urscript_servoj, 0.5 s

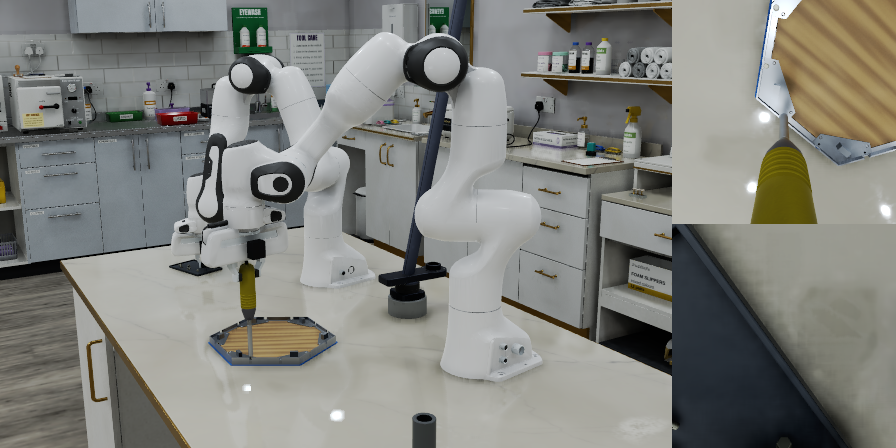R joints -49 21 0 153 -1 6 -123, 326 -655 18, 0 0 -100, -97 25 0, 9. L joints -51 2 82 139 -2 41 -46, 477 107 208, 0 -1 -100, -98 -20 0, 34. Camera 1062 1658 707, -45 -86 -23, -89 46 -2
servoj([-0.8484, 0.3697, 0.0050, 2.6751, -0.0157, 0.0985, -2.1422]) # right
rq_move(225) # right
servoj([-0.8923, 0.0393, 1.4331, 2.4199, -0.0371, 0.7080, -0.7960]) # left
rq_move(148) # left

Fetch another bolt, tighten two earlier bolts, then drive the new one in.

servoj([-0.8483, 0.3741, 0.0048, 2.6739, -0.0161, 0.0949, -2.1416]) # right
rq_move(224) # right
servoj([-0.8624, 0.0739, 1.4021, 2.4175, -0.0945, 0.7033, -0.7509]) # left
rq_move(169) # left
